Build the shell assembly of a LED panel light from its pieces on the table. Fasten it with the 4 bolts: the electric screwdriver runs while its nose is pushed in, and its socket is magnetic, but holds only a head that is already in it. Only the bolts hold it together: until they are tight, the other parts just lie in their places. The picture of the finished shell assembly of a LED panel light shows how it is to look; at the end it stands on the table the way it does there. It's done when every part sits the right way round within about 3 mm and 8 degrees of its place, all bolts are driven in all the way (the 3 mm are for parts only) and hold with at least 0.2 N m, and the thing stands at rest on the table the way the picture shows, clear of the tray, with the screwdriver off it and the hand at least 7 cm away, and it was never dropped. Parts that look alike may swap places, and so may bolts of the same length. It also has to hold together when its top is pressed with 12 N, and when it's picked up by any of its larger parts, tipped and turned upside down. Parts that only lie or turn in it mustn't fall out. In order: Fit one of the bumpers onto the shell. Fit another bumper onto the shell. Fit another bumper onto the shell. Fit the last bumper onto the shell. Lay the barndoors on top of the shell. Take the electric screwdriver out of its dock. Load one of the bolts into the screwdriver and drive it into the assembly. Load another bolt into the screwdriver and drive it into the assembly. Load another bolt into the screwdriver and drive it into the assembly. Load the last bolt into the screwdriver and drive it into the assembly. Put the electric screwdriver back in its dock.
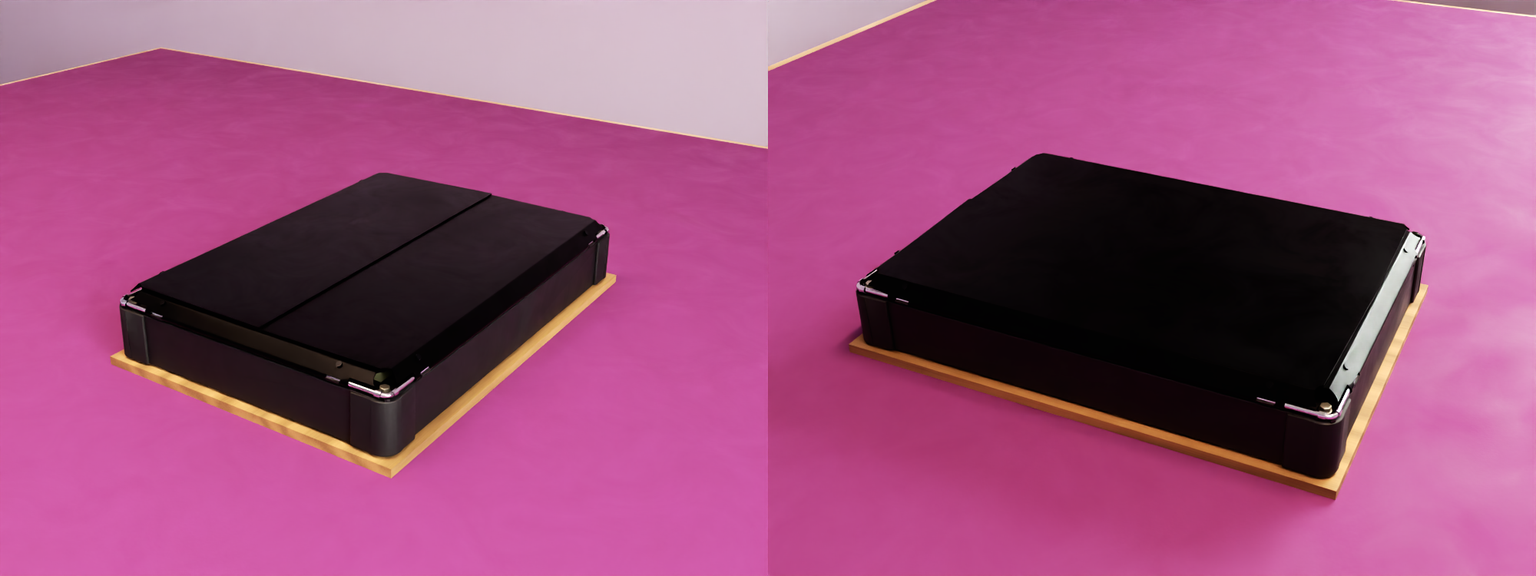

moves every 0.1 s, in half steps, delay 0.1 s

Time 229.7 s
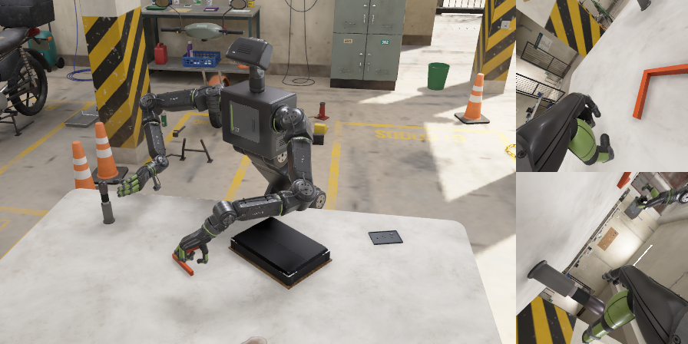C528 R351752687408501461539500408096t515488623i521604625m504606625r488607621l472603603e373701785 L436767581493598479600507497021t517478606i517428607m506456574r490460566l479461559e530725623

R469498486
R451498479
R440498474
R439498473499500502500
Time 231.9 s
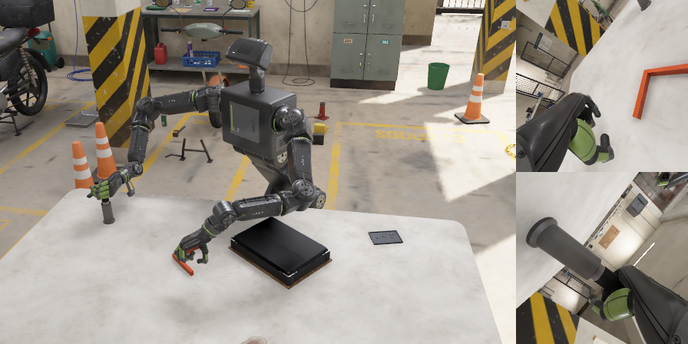C528 R325753676408500461539500408000t532548616i521538579m505542585r489540592l478551601e371701774 L436767581493598479600507497021t517478606i517428607m506456574r490460566l479461559e530725623

Rt502509492i500502492m500500485r500501478l501497466
Rt501504495i500503493m500502486r501504486l502505483
Rt501503497i500504492m500503486r501505486l501506485
R503494499i500506492m500505488r500506486l502507487
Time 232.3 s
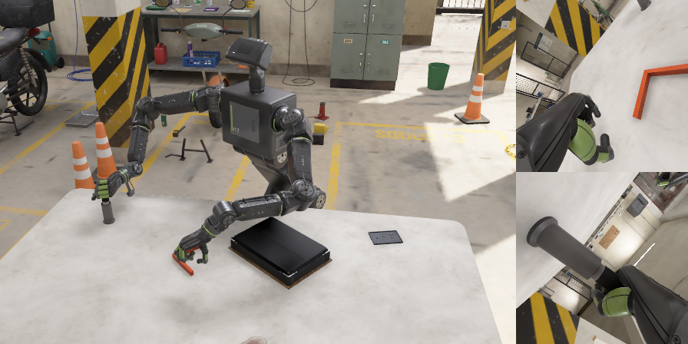C528 R325753676408500461539500408000t535560605i521536570m505537573r490533568l477533563e371701774 L436767581493598479600507497021t517478606i517428607m506456574r490460566l479461559e530725623

R504488501t500505497i500507492m500506487r500508487l502508488
R504474501m500507487r500509487l502509487
R502458501i499508491m500508486r500510486l503509487
R500440500t499503498i499509491m500508485e499470516
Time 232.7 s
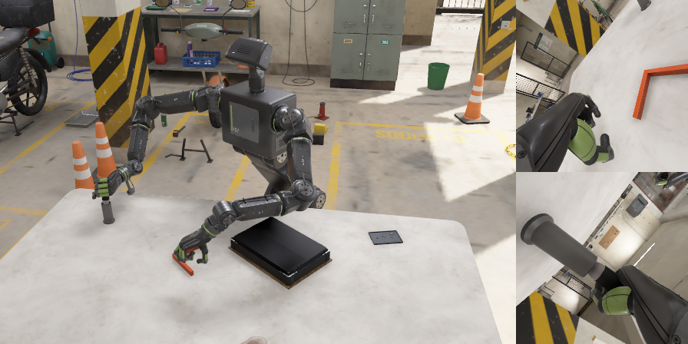C528 R325750676408500461539500408000t535561604i521536569m505536572r491532567l477532562e371700775 L436767581493598479600507497021t517478606i517428607m506456574r490460566l479461559e530725623

R500426500m500509485r499511485
R501418498m500509484l503509487
R501422498i500510491r500510485
R501430498
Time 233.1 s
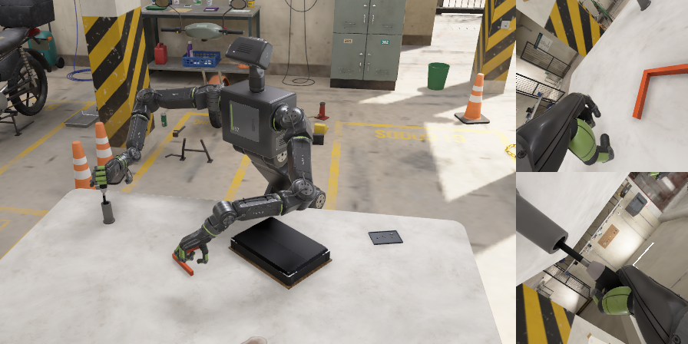C528 R325735676408500461539500408000t535561604i520536569m505536572r491532566l478532561e371694780 L436767581493598479600507497021t517478606i517428607m506456574r490460566l479461559e530724623

R503450499r500510485l503509487e500478507
R502472501i499510491m500509484
hold
Rr499511485
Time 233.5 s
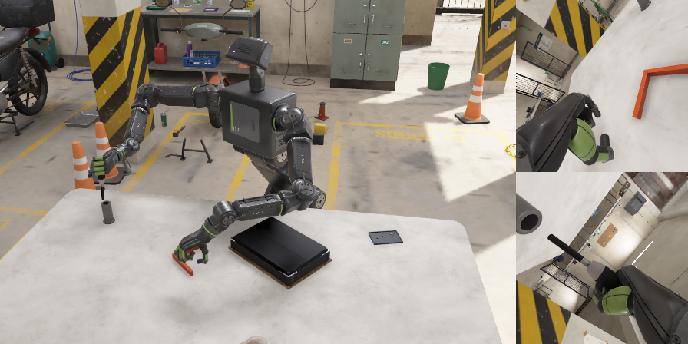C528 R325726675408500461539500408000t535562604i520536569m506535571r491532566l479531561e371689783 L436767581493598479600507497021t517478606i517428607m506456574r490460566l479461559e530725623

Rm500509483
hold
Rr499511484l503510487
R504496501501500498500
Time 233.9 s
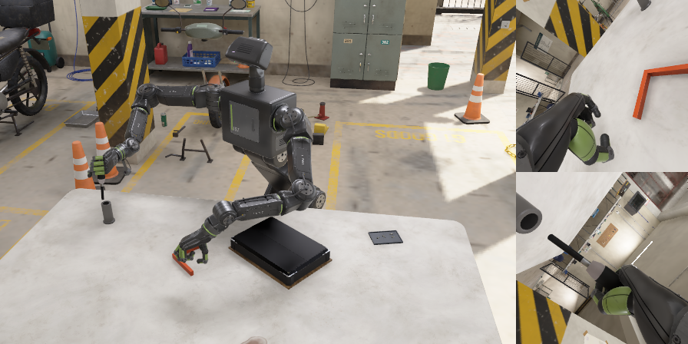C528 R325726675408499461539500408000t535562604i520536569m506535571r491532566l479531561e371689783 L436767581493598479600507497021t517478606i517428607m506456574r490460566l479461559e530725623

hold
hold
Ri499510492
hold
hold
Rl503510488
Rr500511484
hold
R502496501m500509483
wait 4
Rl502510489
Ri498511492
hold
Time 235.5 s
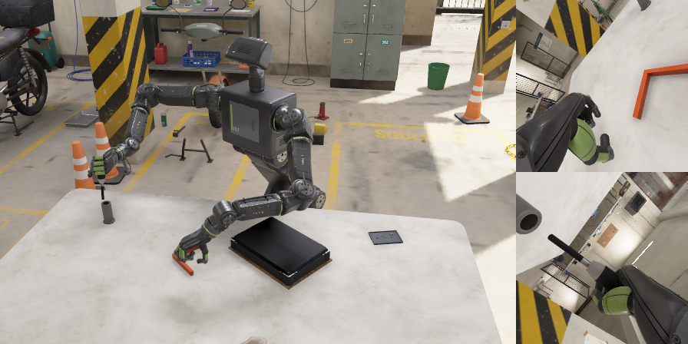C528 R325726675408500461539500408000t535562604i520536569m506535571r491531565l479531561e371689784 L436767581493598479600507497021t517478606i517428607m506456574r490460566l479461559e530725623

hold
hold
hold
Rr499511484
hold
Rl501509489
hold
Ri499511492
hold
hold
hold
hold
Ri500511492
hold
hold
hold
hold
hold
hold
Rm499509482
hold
hold
Ri499511493
Rl501509490
Rm500509483
hold
Rr500511484
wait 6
Rm501509483l501509489
hold
hold
hold
hold
Rm500509483 L504498501500498500500i500501500
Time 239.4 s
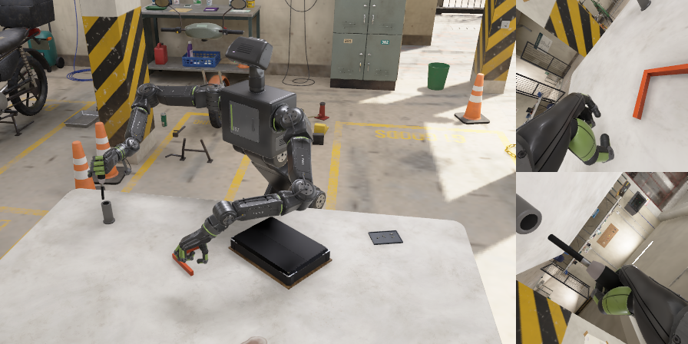C528 R325726675408500461539500408000t535562604i520536569m506535571r491531565l478531561e371689784 L436767581493598479600507497021t517478606i517428607m506456574r490460566l479461559e530725623

R504498501 L516498501501492503500t500497499i500503499m500500499r500500499
R509498501i500511492 L530498501504482505500t500494499i501506498m500500497r500500497l500500498
R513498502501502498500l502509489 L550500501506468509500t501489498i502510497
R515498503501504498500 L570502500508458510500t501491498i501508498m500500497r500500497l501500497
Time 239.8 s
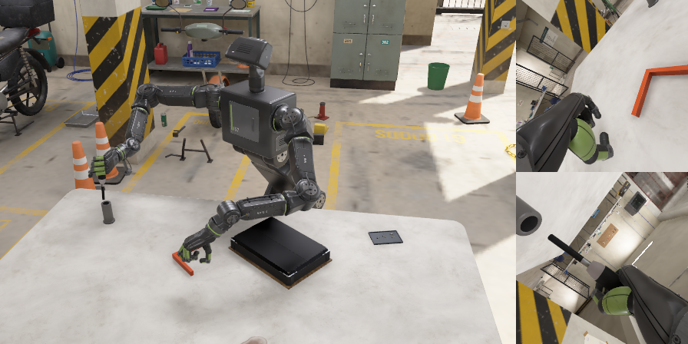C528 R326727676408500461539500408000t535562604i520536569m506535571r491531565l478531561e371689784 L440767581492598480599509507014t517474605i518433606m506456572r490460564l479461558e534725623

R518498502500504500500 L583500499509450511500t501492498i501507498m500500497r500500497
R521500502498506499500 L587498497508446513500t500497499i500502500m500500497r500500497l501499498
R523500501498506499500 L587500497508446513500t500507503i499494504m500501504r500499504l500500502
R525500503500506500500 L587500497511446512500t500507503i499494504m500502504r500499504
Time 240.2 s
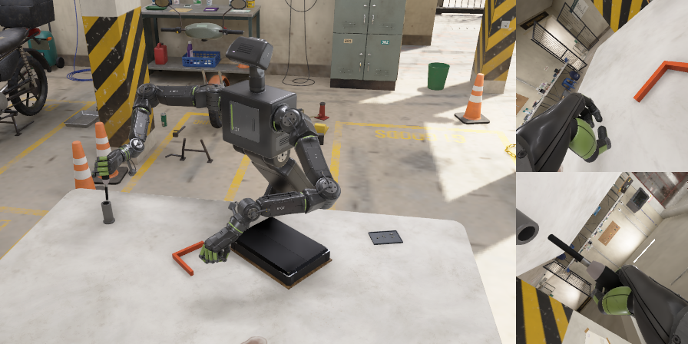C528 R329727676406500465535500406000t535562604i520536569m506535571r491531565l478531561e371689783 L458767581490598482588516544002t518465604i519440605m506456568r490460561l479460555e552726628

R528502505501508498500 L587500497511446512500i499496502m500501504
R531504504501510498500 L587498497510444514500t500500501i500501500m500499502r500500502l500500502
R533504505500510500500 L587500497510444514500i500501500
R534502506500510500500 L587500497511444512500t500499500m500499501
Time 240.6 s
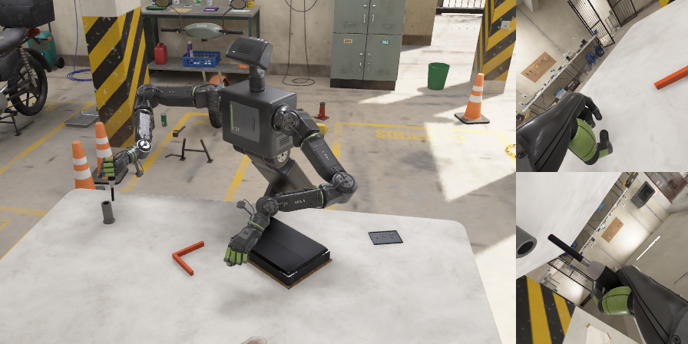C528 R335728677405500470530500405000t535562604i520536569m506535571r491531565l478531561e371689782 L476767580487598485562520576010t518471607i518435608m506457573r490459566l479461559e568725634

R535502505501510498500 L585500495509446511500t500497499i501503499m500500499r500500499l500500499
R534502504501510498500e496500478 L584500494509446511500t500494497i501506497m500500497r500500497l500500497
R532502503500510500500 L584500497511444512500t500490496i501509496m500500497
R531502504500510500500m499509483 L588500499511444512500i501507497m500500497r500500497l501500497
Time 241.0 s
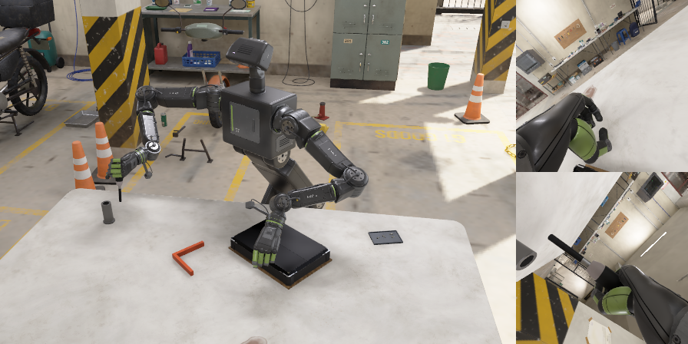C528 R342730678403500477523500403000t535562604i520536569m506535571r491531565l478531560e370690778 L495767579483598486524518595003t518466605i519440606m506457572r490459564l479461557e578722640

R528498505498508499500 L588498499509446511500t501492497i501507497m500500497r500500497
R525502505498506499500 L588504502511444512500t500497499i500503499m500500497r500500497l501499498
R522502503500506500500 L587504501511444512500t500499500i500502501m500500497r500500497l500500498
R518500502501506498500 L588504499511444512500t499507504i499495504m500500503r500500503l500500502e517508536
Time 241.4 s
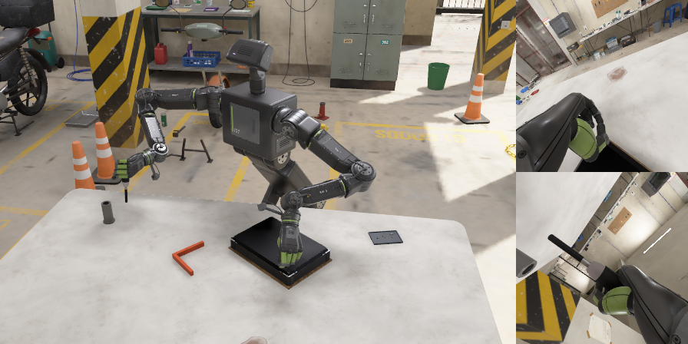C528 R348730679402500483517500402000t535562604i520536569m505535571r491531565l478531560e370692775 L513767578479597485483511598000t518459602i519446604m506457568r490460560l479460555e586720646

R515500503499506497500 L582504498509448511500
R513500502498504499500m500510483r499511485 L574502498509454508500
R511500502500502500500 L556504500507464507500m500500502r500500502l500500502
R508494503 L536498500504476505500m500500502r500500502
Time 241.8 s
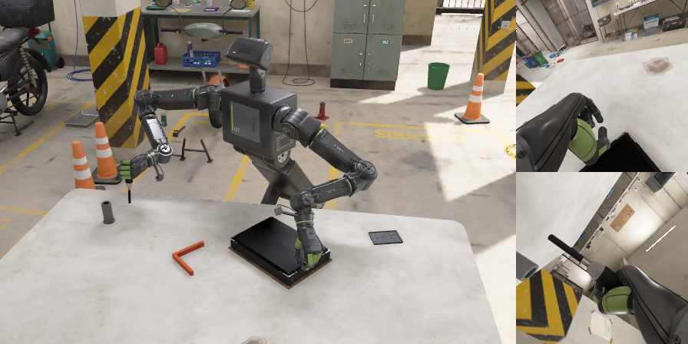C528 R351731679401500486514500401000t535562604i520536569m505535571r491531565l478531560e370692771 L529768577477596483449503586001t517465606i519442607m506457571r490460564l479460557e589722653

R505496503 L518498502m500500502r500500502l500500502
Lm500500502
hold
hold
hold
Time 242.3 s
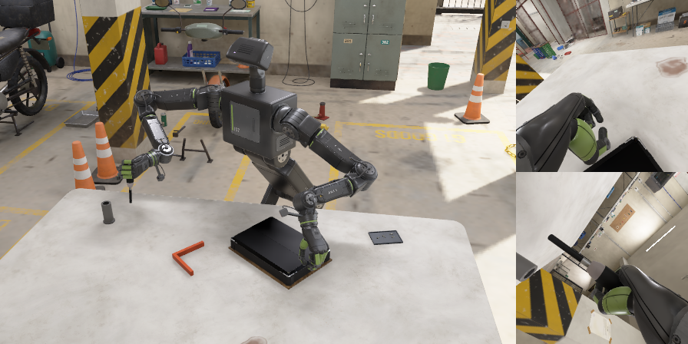C528 R352731679401500486514500401000t535562604i520536569m505535571r491531565l478531560e370692771 L532768577476596483443501582002t517466606i519441607m507457574r490460566l479461559e589724655

Rm501510483 B496500502
B486499508
Rl502510490 B474498515
B462498522
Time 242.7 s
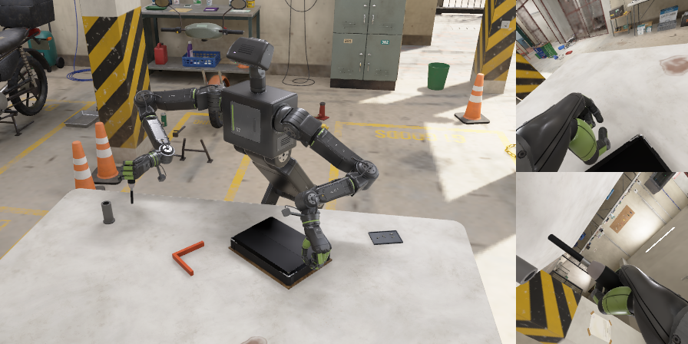C528 R355731679401500485515500401000t535562604i520536569m506535571r491531565l478531560e371692772 L537769580477596483442501581002t517466606i519441607m507457574r490460566l479461559e592724658

B452497528
B444496533
B440496535
Rm500510483 B437496536
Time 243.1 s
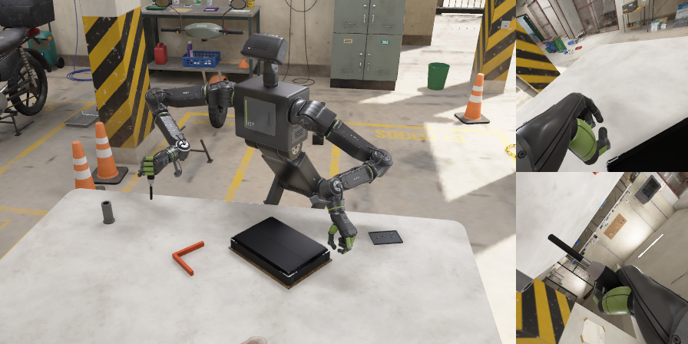C528 R375730685403500476524500403000t535562604i520536569m506535571r491531565l478531561e381692777 L564768602478596480435501576002t517466606i519441607m507457574r490460566l479461559e610724682

B437495537
B440495535
Rl501509490 B446496532
B453497528
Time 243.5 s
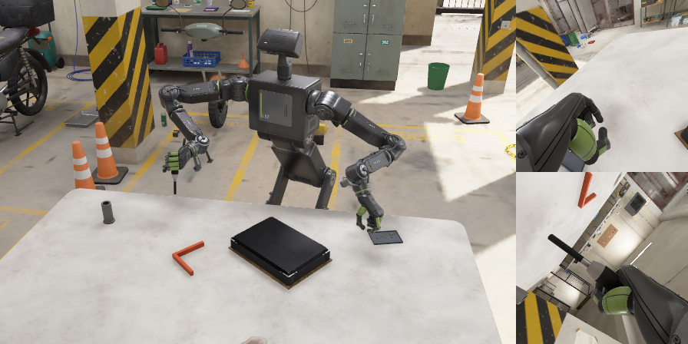C528 R397730693406500466534500406000t535562604i520536569m506535571r491531565l478531561e393692785 L594768632480596478427501568002t517466606i519441607m507457574r490460566l479461559e631724715

B463498522
B474499515
Rm499510484 B487499507
hold
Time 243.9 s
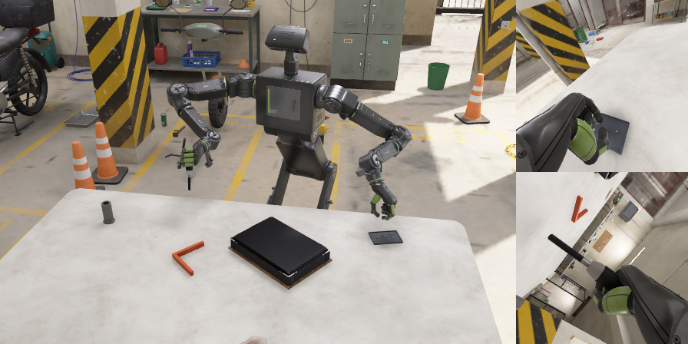C528 R409730699408500460540500408000t535562604i520536569m506535571r491531565l478531561e401692791 L610768649482596477423501564002t517466606i519441607m507457574r490460566l479461559e643724738

hold
hold
hold
hold
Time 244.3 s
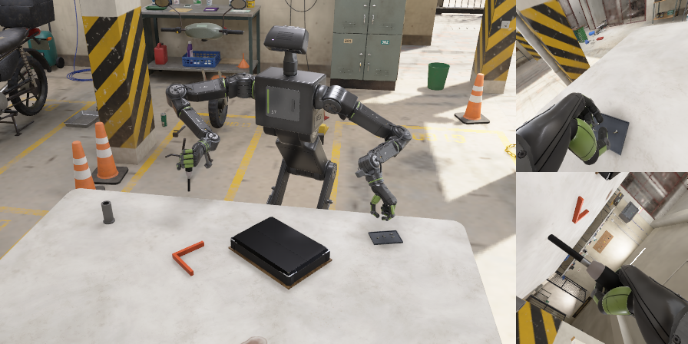C528 R408731698408500460540500408000t535562604i520536569m505535571r491531565l478531561e401692792 L609768648482596477423501564002t517466606i519441607m507457574r490460566l479461559e643724739

Ri499510492m500510484
hold
hold
hold
